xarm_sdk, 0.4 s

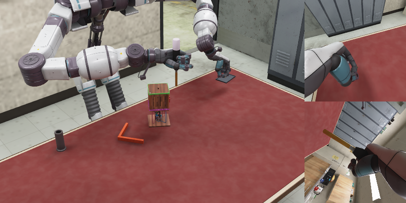R 778 -16 425, 96 27 -2, -27 96 0, 0, tips 47 76 128, 30 49 83, 8 48 82. L 520 511 72, 33 -12 -94, 9 -98 16, 0, tips 25 -50 133, 28 -65 135, 9 -54 86. Base. Camera 1909 -1137 1180, -67 53 -51, 63 78 -2
right.set_servo_cartesian([778.2, -15.9, 425.0, -176.9, 89.0, -161.6])
right.set_gripper_position(0)
right.move_thumb(47.5, 75.5, 128.5)
right.move_index(29.6, 48.8, 83.1)
right.move_middle(7.9, 48.0, 82.5)
left.set_servo_cartesian([519.5, 511.3, 72.2, 170.4, -18.1, 8.5])
left.set_gripper_position(0)
left.move_thumb(24.6, -49.9, 132.7)
left.move_index(27.7, -65.2, 135.4)
left.move_middle(9.0, -54.2, 86.3)
base.move(0.0, 0.0, 0.0)

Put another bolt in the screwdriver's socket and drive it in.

right.set_servo_cartesian([777.8, -15.8, 425.4, -177.8, 88.5, -162.4])
right.move_thumb(46.1, 79.2, 126.5)
right.move_index(30.6, 54.8, 73.0)
right.move_middle(8.4, 56.0, 72.4)
left.set_servo_cartesian([580.1, 434.7, 90.3, 160.4, -26.6, 0.8])
left.move_thumb(25.2, -53.0, 131.2)
left.move_index(28.7, -62.0, 133.6)
left.move_middle(9.0, -54.2, 85.6)
base.move(-0.1, -0.2, 0.0)
